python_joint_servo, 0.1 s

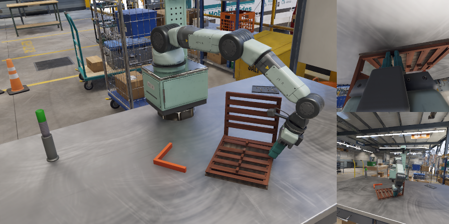R joints -15 81 3 45 -12 76 -17, 553 97 33, -32 -25 -91, 62 -79 -1, 11. Camera 1164 -625 656, -80 40 -44, 47 88 -6
arm.servo_j([-0.262, 1.418, 0.057, 0.786, -0.208, 1.334, -0.293])
arm.gripper.move(0.011)

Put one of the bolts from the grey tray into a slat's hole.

arm.servo_j([-0.262, 1.414, 0.055, 0.797, -0.209, 1.326, -0.292])
arm.gripper.move(0.021)
